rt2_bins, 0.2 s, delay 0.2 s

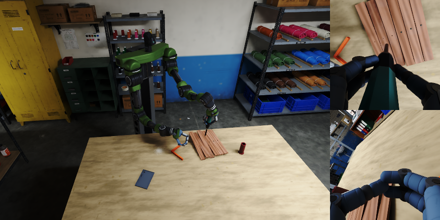R 677 -197 892, 95 -5 -32, -26 -71 -66, 0, tips 0 -4 129, 12 3 130, -12 4 130. L 741 -17 1043, -14 0 -99, 82 56 -12, 18, tips 0 18 144, 12 -17 146, -12 -17 146. Base. Camera 1353 -1098 2000, -59 58 -57, 71 71 -1

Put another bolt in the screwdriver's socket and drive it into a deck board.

0 128 128 128 128 128 128 255 128 128 128 128 128 128 128 128 128 128 131 112 131 128 131 249 128 128 128 128 128 128 128 128 128 128 128 128
